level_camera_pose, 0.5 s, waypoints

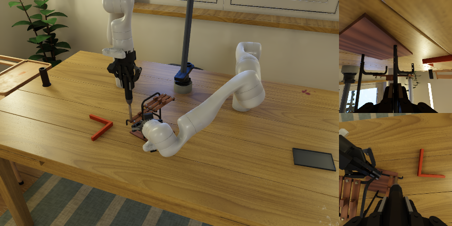R -171 564 1034, 1 100 0, -89 1 45, 30. L -110 718 977, -30 42 86, -95 0 -32, 6. Camera 814, 0 57 82, 100 1 0
R457641508501600500411501545030 L473680494470542586405500468006

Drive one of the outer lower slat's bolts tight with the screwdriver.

R457643508500600501410500545020 L473681494470543585405500467000
